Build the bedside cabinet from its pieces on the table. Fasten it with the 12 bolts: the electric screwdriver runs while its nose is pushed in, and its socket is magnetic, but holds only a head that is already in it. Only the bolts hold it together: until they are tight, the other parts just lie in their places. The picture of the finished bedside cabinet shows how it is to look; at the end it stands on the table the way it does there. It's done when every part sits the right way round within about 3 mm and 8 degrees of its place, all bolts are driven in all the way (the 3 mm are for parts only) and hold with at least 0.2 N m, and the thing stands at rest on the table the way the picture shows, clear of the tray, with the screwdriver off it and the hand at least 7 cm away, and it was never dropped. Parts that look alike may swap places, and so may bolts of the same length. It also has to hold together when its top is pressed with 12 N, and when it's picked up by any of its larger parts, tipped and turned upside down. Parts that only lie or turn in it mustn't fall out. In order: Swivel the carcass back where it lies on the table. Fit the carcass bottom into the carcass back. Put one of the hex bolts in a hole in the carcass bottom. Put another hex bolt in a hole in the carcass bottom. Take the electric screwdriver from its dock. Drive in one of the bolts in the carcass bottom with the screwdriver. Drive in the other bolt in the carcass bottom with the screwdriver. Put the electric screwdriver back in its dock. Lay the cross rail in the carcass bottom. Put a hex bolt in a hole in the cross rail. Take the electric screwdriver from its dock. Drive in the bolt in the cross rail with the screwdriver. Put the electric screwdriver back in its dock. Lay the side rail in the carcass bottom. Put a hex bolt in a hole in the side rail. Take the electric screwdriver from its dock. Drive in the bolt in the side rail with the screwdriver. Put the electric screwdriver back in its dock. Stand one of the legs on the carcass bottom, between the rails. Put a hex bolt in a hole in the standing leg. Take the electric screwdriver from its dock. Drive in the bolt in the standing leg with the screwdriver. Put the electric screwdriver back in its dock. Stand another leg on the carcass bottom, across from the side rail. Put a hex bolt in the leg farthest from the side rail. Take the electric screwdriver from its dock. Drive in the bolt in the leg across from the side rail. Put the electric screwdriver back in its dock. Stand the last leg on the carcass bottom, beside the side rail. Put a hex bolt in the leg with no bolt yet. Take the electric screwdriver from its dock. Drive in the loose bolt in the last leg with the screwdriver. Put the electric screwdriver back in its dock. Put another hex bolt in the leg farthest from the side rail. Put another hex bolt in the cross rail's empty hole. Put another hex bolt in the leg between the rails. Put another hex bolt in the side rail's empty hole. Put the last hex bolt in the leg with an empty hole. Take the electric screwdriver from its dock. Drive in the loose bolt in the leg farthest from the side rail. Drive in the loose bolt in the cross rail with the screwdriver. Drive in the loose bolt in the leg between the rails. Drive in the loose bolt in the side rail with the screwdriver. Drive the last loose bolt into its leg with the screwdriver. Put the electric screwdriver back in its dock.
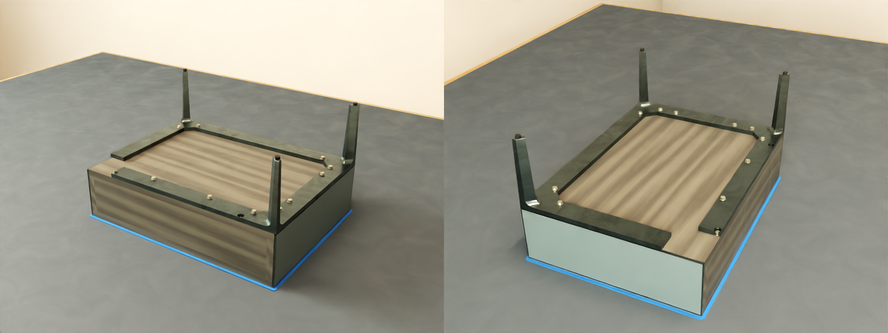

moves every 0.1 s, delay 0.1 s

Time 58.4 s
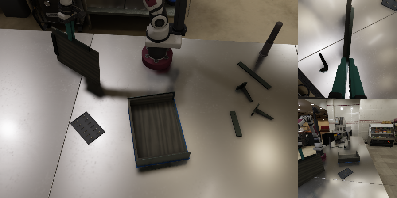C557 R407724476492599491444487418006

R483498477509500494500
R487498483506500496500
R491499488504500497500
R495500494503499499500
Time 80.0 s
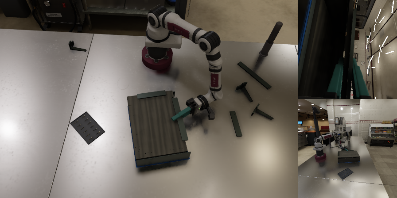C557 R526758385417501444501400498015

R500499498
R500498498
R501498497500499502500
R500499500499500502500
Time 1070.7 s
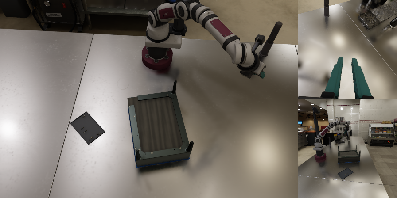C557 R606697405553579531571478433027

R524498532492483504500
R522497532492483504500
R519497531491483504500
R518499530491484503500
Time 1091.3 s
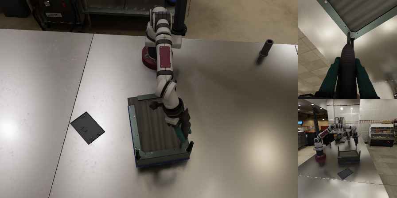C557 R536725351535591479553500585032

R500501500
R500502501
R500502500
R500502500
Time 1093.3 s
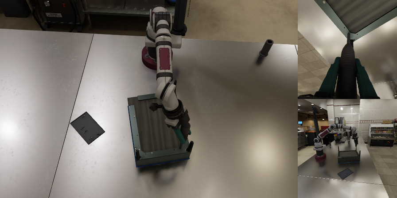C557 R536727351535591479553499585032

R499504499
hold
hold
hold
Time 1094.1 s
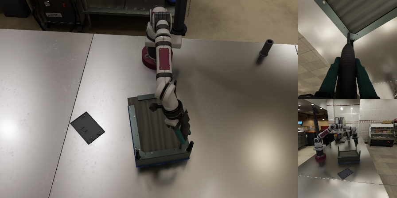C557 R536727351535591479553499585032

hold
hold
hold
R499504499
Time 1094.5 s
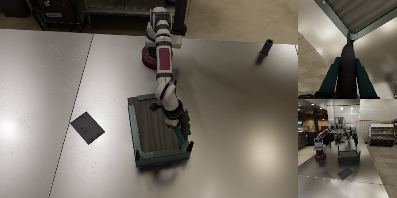C557 R536727351535591479553499585032

hold
hold
hold
hold
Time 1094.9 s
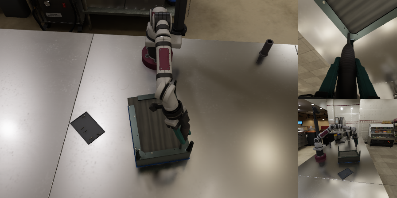C557 R536728351535591479553499585032

hold
R500504499
hold
hold
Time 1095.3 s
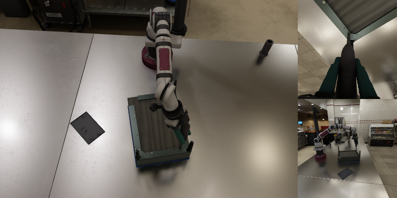C557 R536728351535591479553499585032

hold
hold
hold
R499504499
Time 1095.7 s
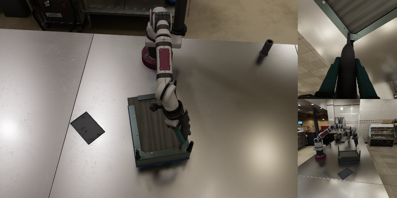C557 R536728351535591479553499585032

hold
hold
hold
hold
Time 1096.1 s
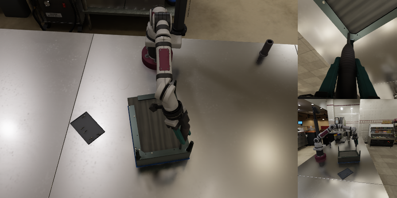C557 R536728351535591479553499585032

hold
hold
R500504499
hold
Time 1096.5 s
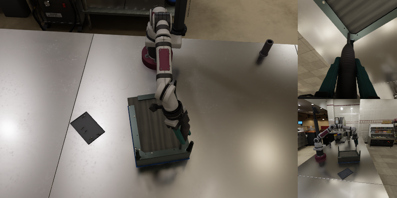C557 R536728351535591479553499585032

hold
hold
hold
R499504499
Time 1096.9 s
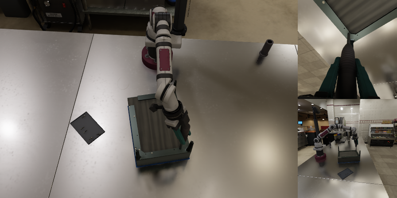C557 R536728351535591479553499585032

hold
R499503499
hold
R499504499
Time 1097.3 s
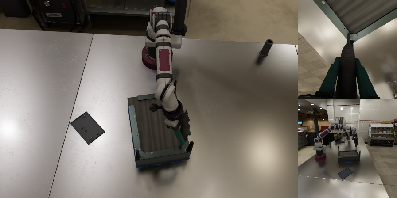C557 R536728351535591479553499585032

hold
hold
hold
hold
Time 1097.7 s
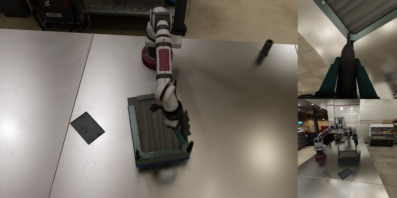C557 R536729351535591479553499585032

hold
hold
hold
hold
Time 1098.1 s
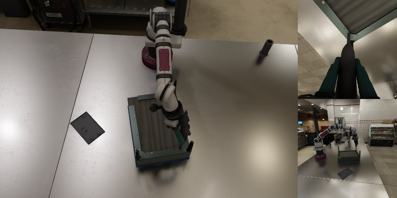C557 R536729351535591479553499585032

hold
hold
hold
hold
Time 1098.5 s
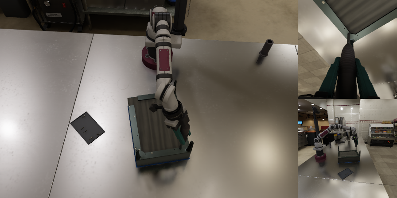C557 R536729351535591479553499585032

hold
hold
hold
hold
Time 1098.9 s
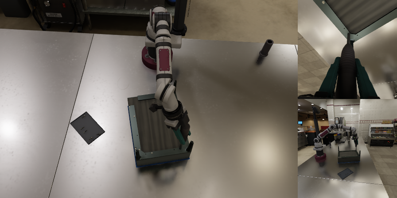C557 R536729351535591479553499585032

hold
hold
hold
hold
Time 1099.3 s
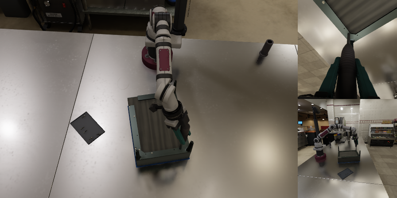C557 R536729351535591479553499585032

hold
hold
hold
hold
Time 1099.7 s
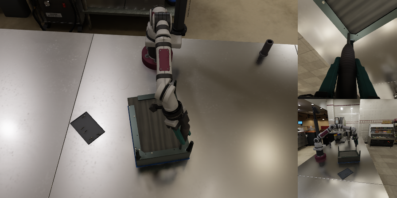C557 R536729351535591479553499585032

hold
hold
hold
hold
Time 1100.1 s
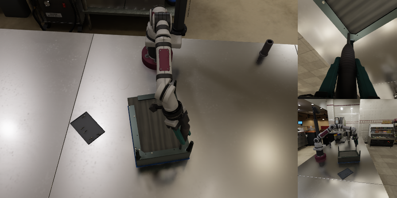C557 R536729351535591479553499585032

hold
hold
hold
hold
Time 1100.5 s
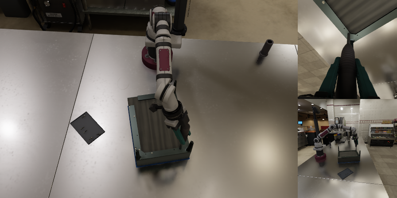C557 R536729351535591479553499585032

hold
hold
hold
hold
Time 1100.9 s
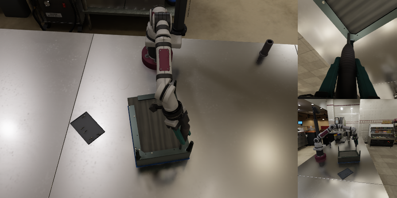C557 R536729351535591479553499585032

R499503499
R499499499
R500494499
R501488500
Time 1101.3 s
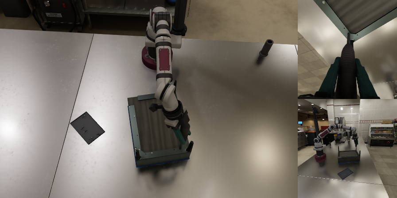C557 R536728351535591479553499585032

R504481501500500500500
R510477504501499500500
R519478508
R529480514502499501500
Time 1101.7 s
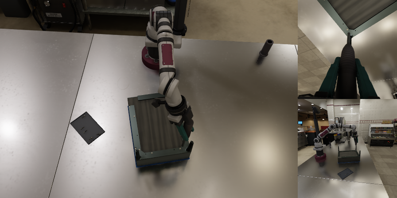C557 R540719353534592480553499585032

R538483519502499501500
R544486522503499501500
R547487524503498501500
R547489526502498502500
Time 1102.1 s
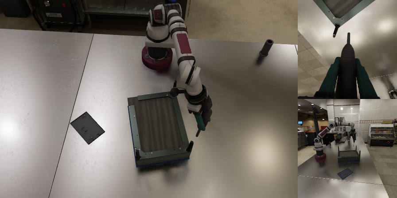C557 R558713361533593483551498586032

R545491528502498502500
R546492529502499502500
R546494528502499501500
R545493528501498501500
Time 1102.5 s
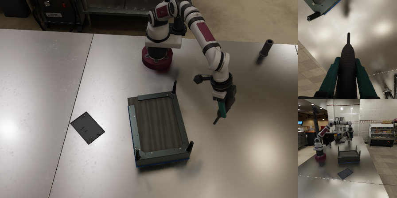C557 R577710373530594486550497586032

R544492528501498502500
R544492531
R544494534501499501500
R544496535501498501500
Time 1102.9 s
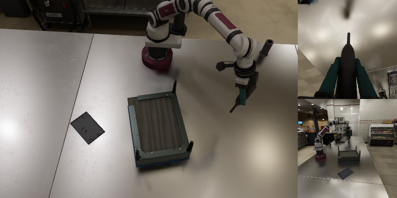C557 R596708386527595487549498587032

R542498535
R539499536500499501500
R536498538
R535496539500499500500
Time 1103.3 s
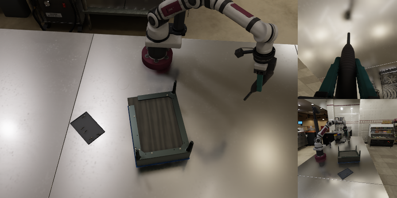C557 R612707401525596487547499588032

R535494540500498500500
R534495542499498500500
R533497543
R532498543499499500500
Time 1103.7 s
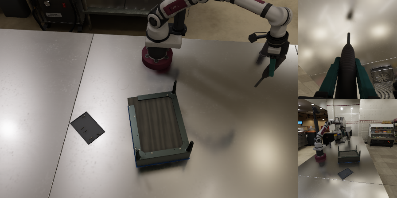C557 R625706416525596486546501589032

R531498543
R528499545500499499500
R526499546499499498500
R524500547
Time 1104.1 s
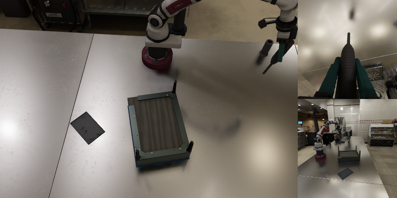C557 R639706437526595484545502589032

R524501548499499499500
R524502549499498498500
R523504550
R522504550500499498500
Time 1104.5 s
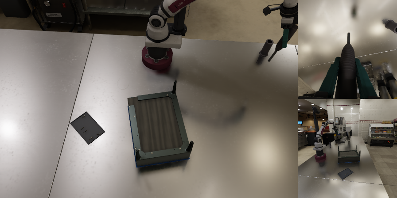C557 R648706455528595483544503590032

R521505550500499497500
R519506550500498497500
R518508551500498497500
R518507551500499497500
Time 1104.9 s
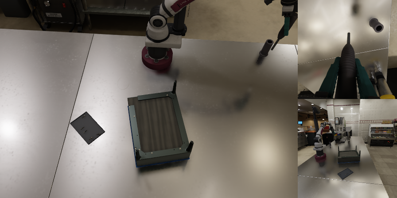C557 R657710479531593483542502591032

R518508549500499497500
R516511546500499497500
R513516540500499497500
R509521531501499498500
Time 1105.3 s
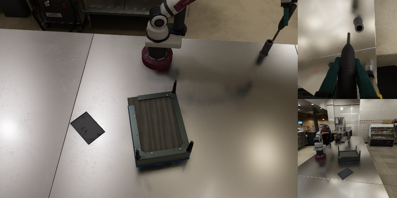C557 R664715498535592482542502591032

R505524521501499499500
R502528511
R500531504
R501533501
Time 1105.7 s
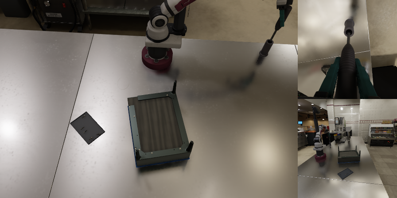C557 R665727504536592483541501591032

R501533500
R500530499
R499526498
R499519498
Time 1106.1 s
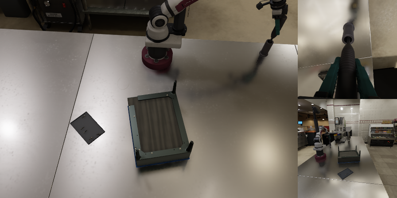C557 R666740504536592483541501591032

R499513499
hold
R500501500
hold
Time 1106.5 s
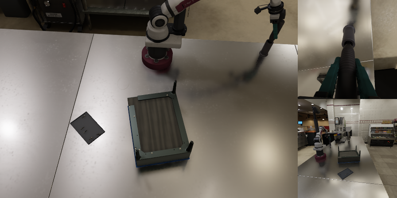C557 R665743504536592483541501591032

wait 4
R499500500
R499502500
R499505500
R499507501
R499506500
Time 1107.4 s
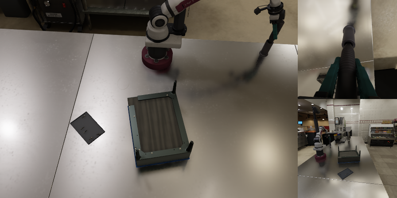C557 R665744504536592483541501591032

R499504500
R500502500
R500500500
hold
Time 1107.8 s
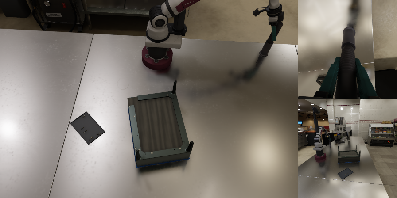C557 R665747504536592483541501591032

hold
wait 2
R500499500500500500520
hold
R500499499
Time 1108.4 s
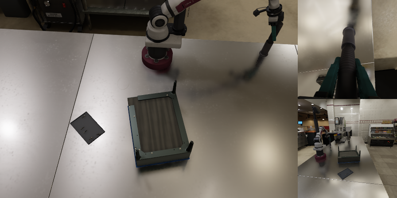C557 R665747504536592484541500591042

hold
hold
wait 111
R500499500
R498496500
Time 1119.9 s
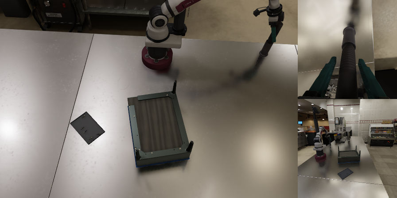C557 R665746504536592483541500591052

R497492501
R495488502
R493484502
R491480504
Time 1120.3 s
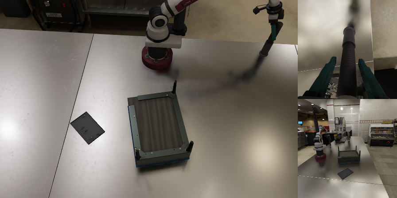C557 R663742504536592484541500591052

R491477506
R490475506
R490473504
R490469502
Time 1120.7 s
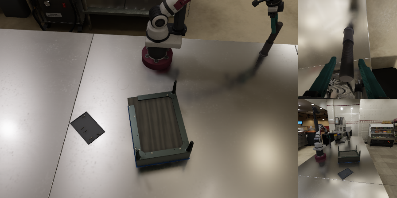C557 R659731506536592483541500591052

R492466498
R494465489500502501500
R496469478500504501500
R496477465500505501500
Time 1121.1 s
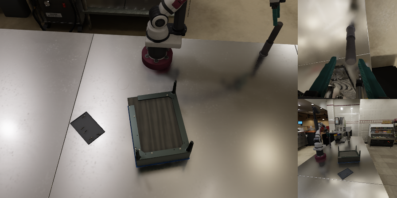C557 R656719504536592483542500591052

R494484455500507501500
R492490450499508502500
R490494448499508502500
R489496446500508502500
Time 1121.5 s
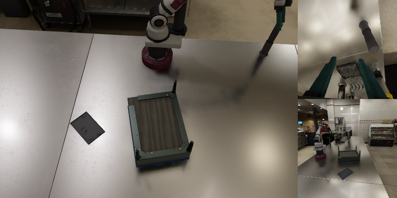C557 R653712482532593480552501585052

R488498445500509501500
R486498445499509501500
R484497447499509502500
R482498447500509502500
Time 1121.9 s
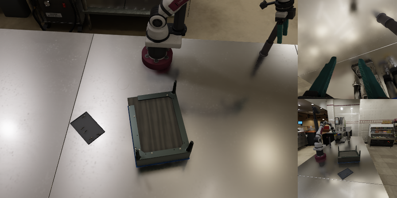C557 R647711460527593477562502578052

R480500448500509501500
R477501449500509501500
R474501450500509502500
R472501450500509502500
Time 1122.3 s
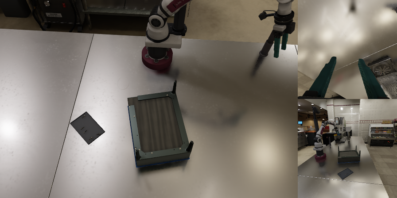C557 R639711441524594475570501571052

R471501450500509502500
R470503452500509501500
R469504454500509501500
R468505457500509502500
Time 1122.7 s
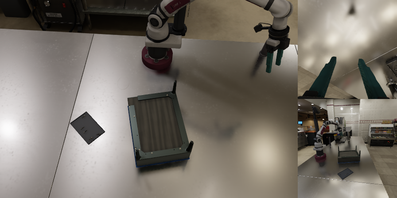C557 R625712418518595473580502561052

R466505457500509502470
R464506458500509501500
R463506459500509501500
R462506461500510501500
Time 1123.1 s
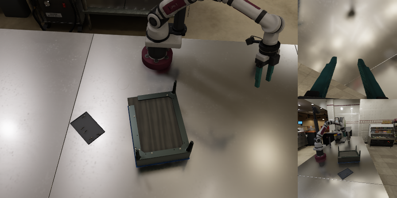C557 R610714401514595472587502550035

R460507463500510501500
R458510465500509501500
R457511466500509501500
R455512468501509501500
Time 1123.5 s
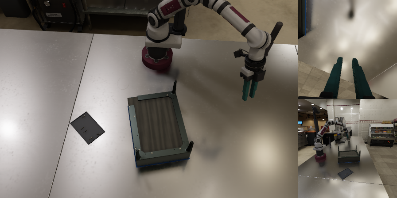C557 R595717388510595472592502540022

R455513470501509501500
R454513471500509501500
R453512472500509501500
R452511476500509501500
